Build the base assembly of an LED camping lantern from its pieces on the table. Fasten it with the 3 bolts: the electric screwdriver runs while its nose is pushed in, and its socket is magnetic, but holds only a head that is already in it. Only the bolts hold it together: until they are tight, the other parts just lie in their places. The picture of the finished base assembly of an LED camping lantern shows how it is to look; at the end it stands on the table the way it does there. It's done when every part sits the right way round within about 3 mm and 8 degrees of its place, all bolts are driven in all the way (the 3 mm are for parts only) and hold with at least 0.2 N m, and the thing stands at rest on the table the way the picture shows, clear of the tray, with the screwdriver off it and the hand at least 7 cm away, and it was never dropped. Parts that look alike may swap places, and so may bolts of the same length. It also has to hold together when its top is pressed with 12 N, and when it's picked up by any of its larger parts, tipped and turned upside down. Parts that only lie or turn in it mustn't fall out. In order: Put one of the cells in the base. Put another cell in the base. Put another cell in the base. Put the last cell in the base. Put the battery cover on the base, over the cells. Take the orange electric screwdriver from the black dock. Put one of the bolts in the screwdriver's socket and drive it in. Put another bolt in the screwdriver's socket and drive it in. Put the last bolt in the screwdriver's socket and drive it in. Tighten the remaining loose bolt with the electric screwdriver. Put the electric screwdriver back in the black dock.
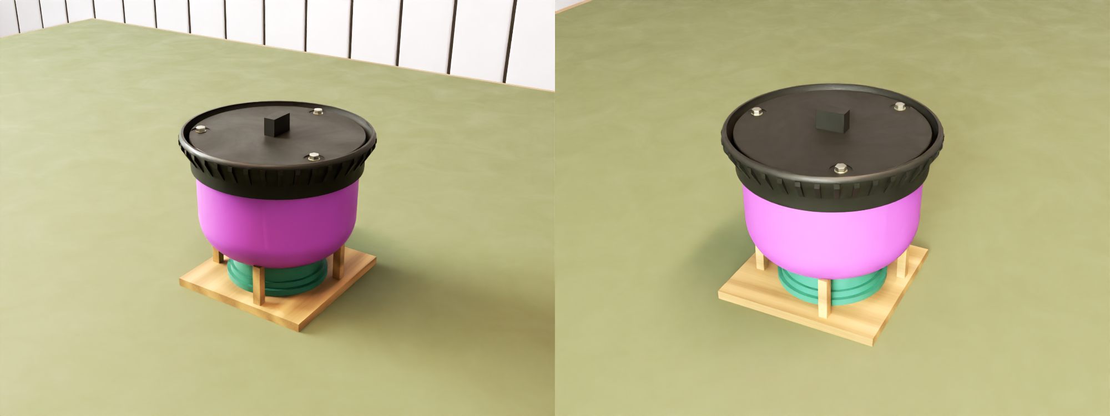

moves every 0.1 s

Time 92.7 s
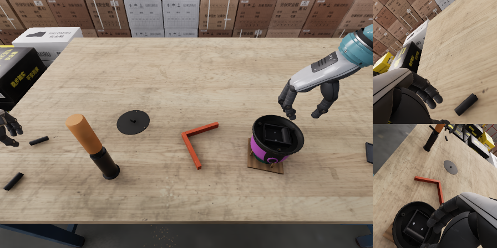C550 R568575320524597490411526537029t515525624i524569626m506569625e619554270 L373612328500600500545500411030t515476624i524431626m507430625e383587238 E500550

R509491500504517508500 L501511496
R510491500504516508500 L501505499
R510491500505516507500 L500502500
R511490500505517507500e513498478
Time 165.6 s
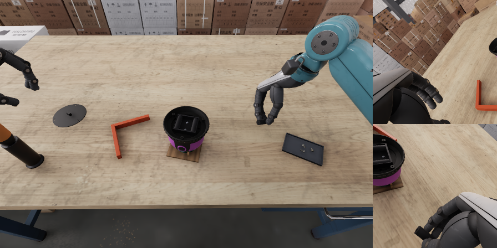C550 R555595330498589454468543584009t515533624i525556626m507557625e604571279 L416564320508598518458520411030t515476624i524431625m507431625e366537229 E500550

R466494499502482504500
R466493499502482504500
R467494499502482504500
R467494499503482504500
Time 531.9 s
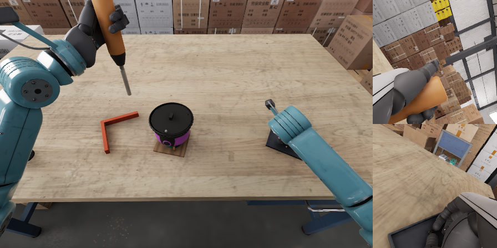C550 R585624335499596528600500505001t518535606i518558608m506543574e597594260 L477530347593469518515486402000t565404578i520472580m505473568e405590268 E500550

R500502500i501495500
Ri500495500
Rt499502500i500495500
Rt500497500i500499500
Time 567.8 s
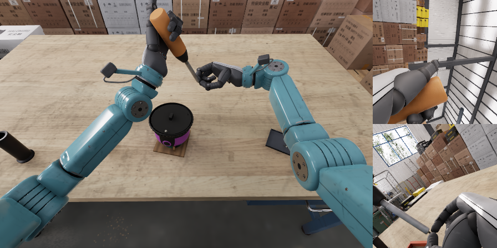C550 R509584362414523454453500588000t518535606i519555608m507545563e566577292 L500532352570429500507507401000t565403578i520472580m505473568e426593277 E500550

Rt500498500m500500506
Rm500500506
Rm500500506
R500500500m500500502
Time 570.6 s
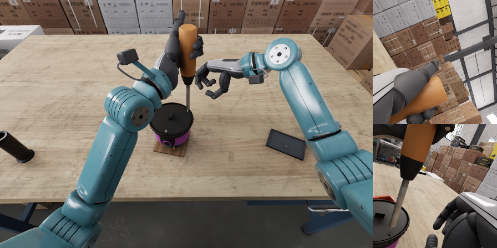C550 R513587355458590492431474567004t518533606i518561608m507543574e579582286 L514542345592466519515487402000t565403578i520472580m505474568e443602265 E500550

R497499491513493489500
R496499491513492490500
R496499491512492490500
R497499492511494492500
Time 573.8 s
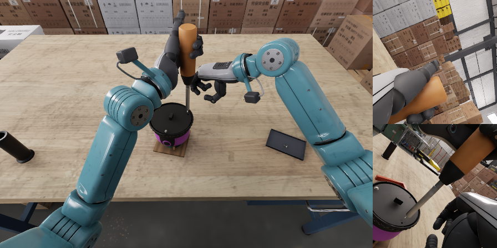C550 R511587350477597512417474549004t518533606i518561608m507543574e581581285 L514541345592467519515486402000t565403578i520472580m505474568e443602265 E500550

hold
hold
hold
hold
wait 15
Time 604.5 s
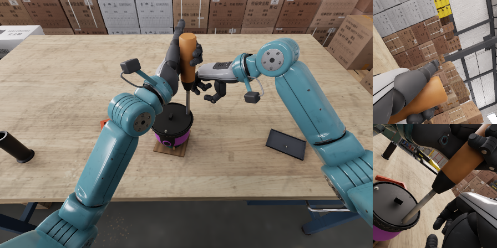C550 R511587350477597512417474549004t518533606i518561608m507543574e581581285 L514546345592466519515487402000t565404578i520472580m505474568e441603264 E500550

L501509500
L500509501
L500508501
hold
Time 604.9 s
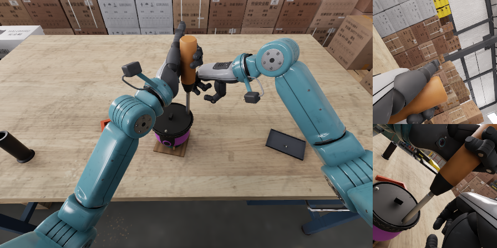C550 R513586347478597513417474549004t518533606i518561608m507543574e583581282 L516546342593467518514487402000t565404578i520472580m505473568e441603261 E500550

L500508502m500496491
L499509502
L498509501
L498510501
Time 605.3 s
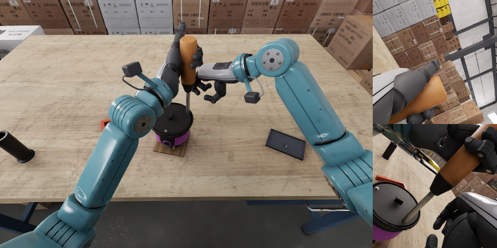C550 R513586347478597513417474549004t518533606i518561608m507543574e583581282 L516547342593467518514488402000t565404578i520472580m505473568e441603261 E500550

L498511502
L498511502
L497512502
hold
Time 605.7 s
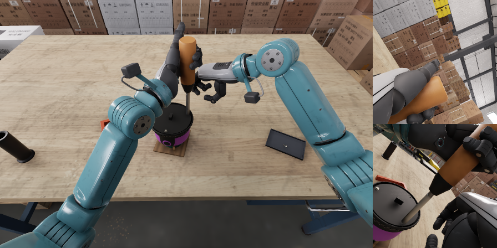C550 R513586347477597513417474549004t518533606i518561608m507543574e583581282 L515547342593467518514488402000t566404578i520472580m505473568e441603261 E500550

L498512502
L499513502
hold
L499513503
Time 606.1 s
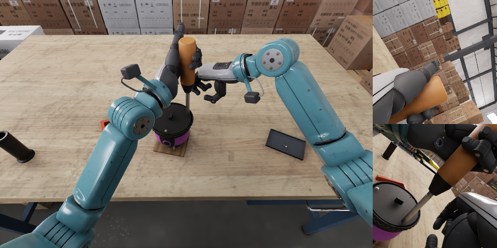C550 R513586347477597513417474549004t518533606i518561608m507543574e583581282 L515547341593467518514488402000t566404578i520472580m505473568e441603261 E500550

hold
L498513503
hold
hold
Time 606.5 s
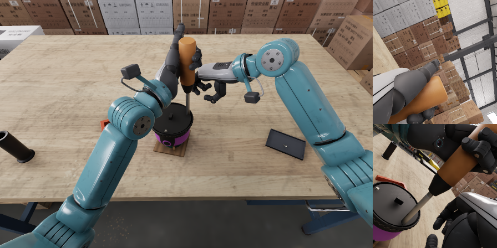C550 R513586347477597513417474549004t518533606i518561608m507543574e583581282 L515547341593467518514488402000t566404578i521472580m505473568e440603261 E500550

hold
hold
hold
hold
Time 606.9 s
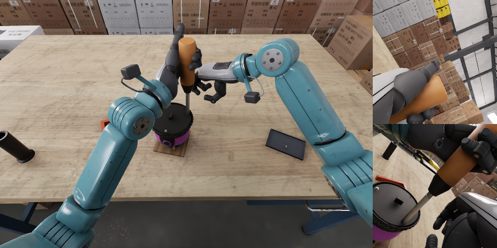C550 R513586347477597513417474549004t518533606i518561608m507543574e583581282 L515547341593467518514488402000t566404578i521472580m505473568e440603261 E500550

hold
hold
hold
hold
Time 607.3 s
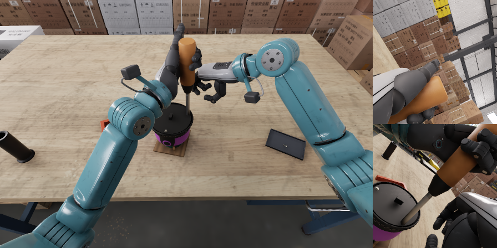C550 R513586347477597513417474549004t518533606i518561608m507543574e583581282 L515547341593467518514488402000t566404578i521472580m505473568e440603260 E500550

hold
hold
hold
hold
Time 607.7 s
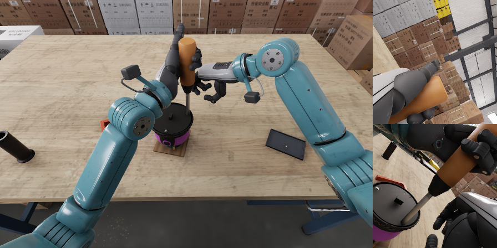C550 R513586347477597513417474549004t518533606i518561608m507543574e583581282 L515547342593467518515488402000t566404578i521472580m505473568e441603260 E500550

hold
hold
hold
hold
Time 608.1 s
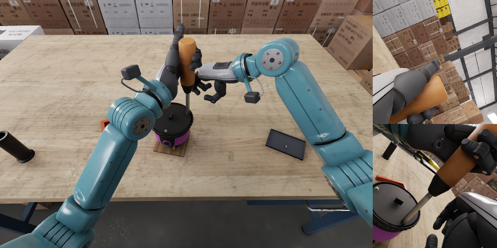C550 R513586347477597513417474549004t518533606i518561608m507543574e583581282 L515547342593467518514488402000t566404578i521472580m505473568e440603260 E500550

hold
hold
hold
hold
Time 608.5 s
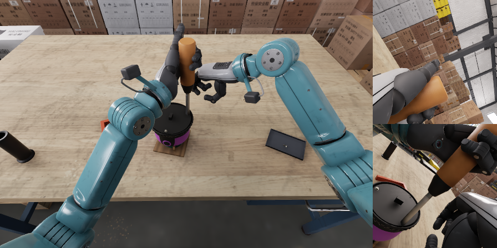C550 R513586347477597513417474549004t518533606i518561608m507543574e583581282 L515547342593467518514488402000t566404578i521472580m505473568e440603260 E500550

hold
hold
hold
hold
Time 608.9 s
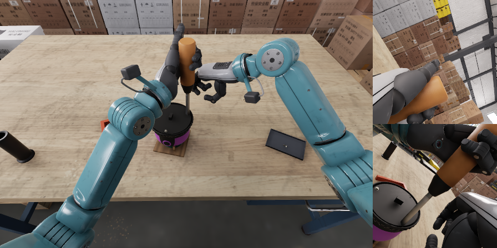C550 R513586347477597513417474549004t518533606i518561608m507543574e583581282 L515547342593467518514488402000t566404578i521472580m505473568e440603260 E500550

hold
hold
hold
hold
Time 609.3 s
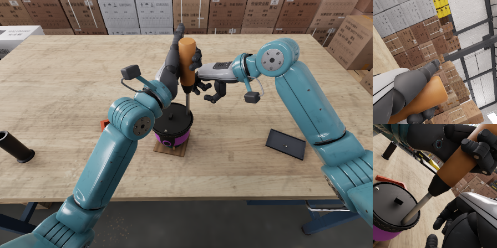C550 R513586347477597513417474549004t518533606i518561608m507543574e583581282 L515547342593467518514488402000t566404578i521472580m505473568e440603260 E500550

hold
hold
hold
hold
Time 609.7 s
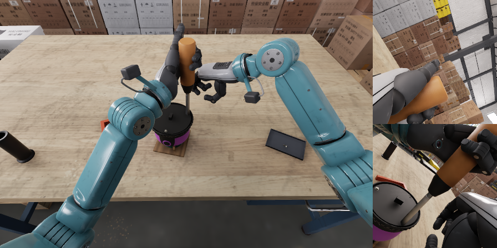C550 R513586347477597513417474549004t518533606i518561608m507543574e583581282 L515547342593467518514488402000t566404578i521472580m505473568e440603260 E500550

hold
hold
hold
hold
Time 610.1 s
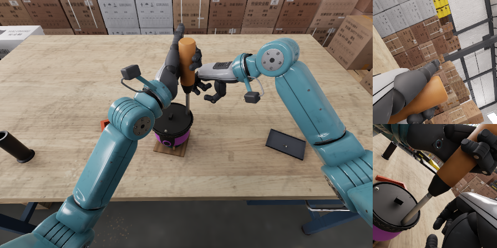C550 R513586347477597513417474549004t518533606i518561608m507543574e583581282 L515547342593467518514488402000t566404578i521472580m505473568e440603260 E500550

hold
hold
hold
hold
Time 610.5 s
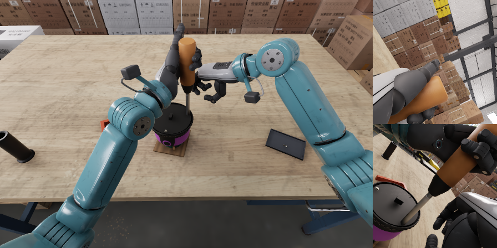C550 R513586347477597513417474549004t518533606i518561608m507543574e583581282 L515547342593467518514488402000t566404578i521472580m505473568e440603260 E500550

hold
hold
hold
hold
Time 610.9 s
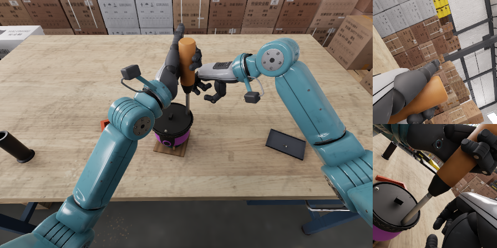C550 R513586347477597513417474549004t518533606i518561608m507543574e583581282 L515547342593467518514488402000t566404578i521472580m505473568e440603260 E500550

hold
hold
hold
hold
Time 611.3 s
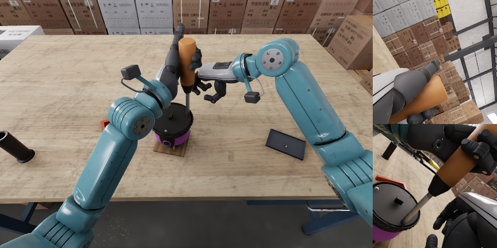C550 R513586347477597513417474549004t518533606i518561608m507543574e583581282 L515547342593467518514488402000t566404578i521472580m505473568e440603260 E500550

hold
hold
hold
hold
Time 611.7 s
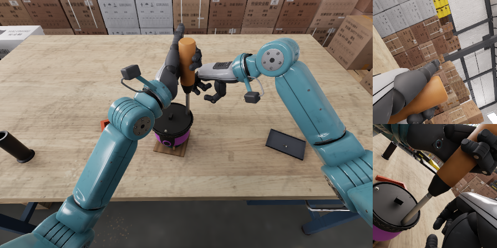C550 R513586347477597513417474549004t518533606i518561608m507543574e583581282 L515547342593467518514488402000t566404578i521472580m505473568e440603260 E500550

hold
hold
hold
hold
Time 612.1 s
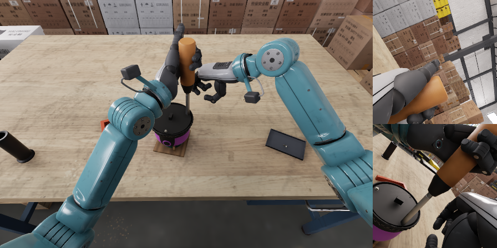C550 R513586347477597513417474549004t518533606i518561608m507543574e583581282 L515547342593467518514488402000t566404578i521472580m505473568e440603260 E500550

hold
hold
hold
hold
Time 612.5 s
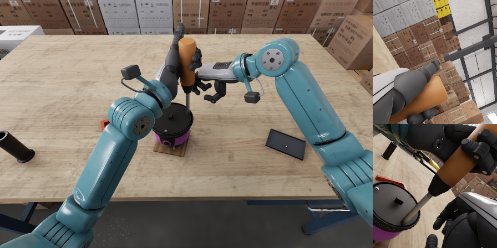C550 R513586347477597513417474549004t518533606i518561608m507543574e583581282 L515547342593467518514488402000t566404578i521472580m505473568e440603260 E500550

hold
hold
hold
hold
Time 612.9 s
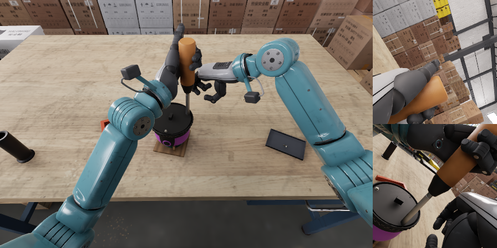C550 R513586347477597513417474549004t518533606i518561608m507543574e583581282 L515547342593467518514488402000t566404578i521472580m505473568e440603260 E500550

hold
hold
hold
hold
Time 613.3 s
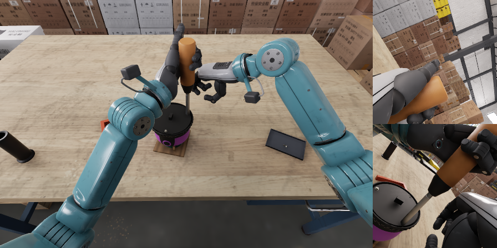C550 R513586347477597513417474549004t518533606i518561608m507543574e583581282 L515547342593467518514488402000t566404578i521472580m505473568e440603260 E500550

hold
hold
hold
hold
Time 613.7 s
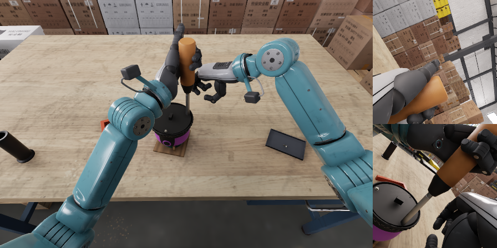C550 R513586347477597513417474549004t518533606i518561608m507543574e583581282 L515547342593467518514488402000t566404578i521472580m505473568e440603260 E500550

hold
hold
hold
hold
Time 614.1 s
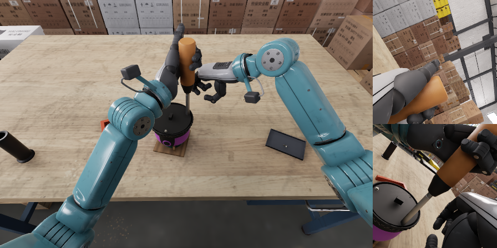C550 R513586347477597513417474549004t518533606i518561608m507543574e583581282 L515547342593467518514488402000t566404578i521472580m505473568e440603260 E500550

hold
hold
hold
hold
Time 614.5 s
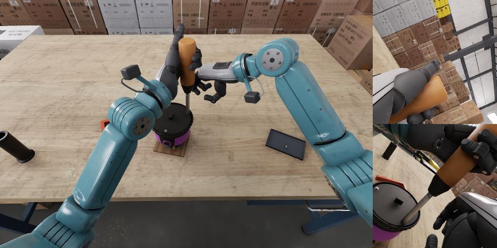C550 R513586347477597513417474549004t518533606i518561608m507543574e583581282 L515547342593467518514488402000t566404578i521472580m505473568e440603260 E500550

hold
hold
hold
hold
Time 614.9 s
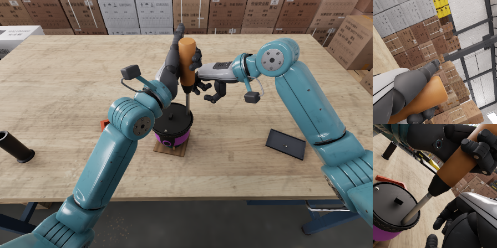C550 R513586347477597513417474549004t518533606i518561608m507543574e583581282 L515547341593467518514488402000t566404578i521472580m505473568e440603260 E500550

L499510502
L500504503
L501498505498500499500
L497497509496500497500
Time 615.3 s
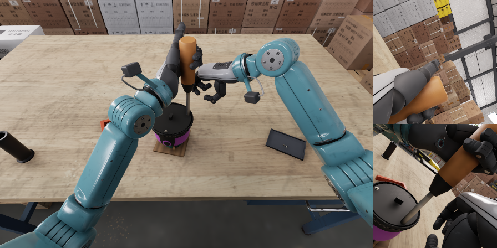C550 R511587351477597512417474549004t518533606i518561608m507543574e581581285 L514547345593467519515487402000t566404578i520472580m505473568e441604264 E500550

L492499513492500495500e499497506
L489501518489500493500e495495509
L488503522487500492500e493493511
L487504523486500492500e491492512
